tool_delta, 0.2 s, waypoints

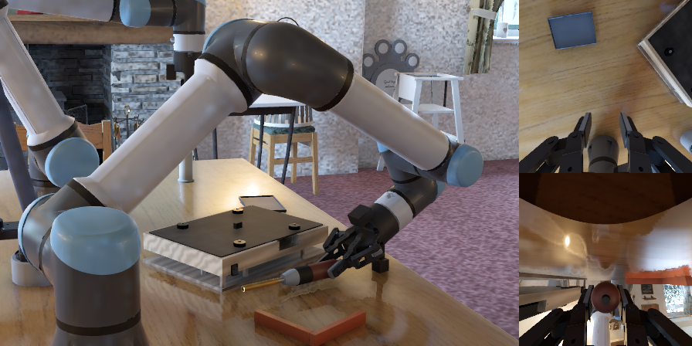R 145 489 1382, -73 48 -49, 56 0 -83, 33. L -161 273 1811, 0 100 -1, 6 -1 -100, 40. Camera 525, 0 22 98, 100 -2 0

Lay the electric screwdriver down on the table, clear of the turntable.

R500500500500499500490 L500500500
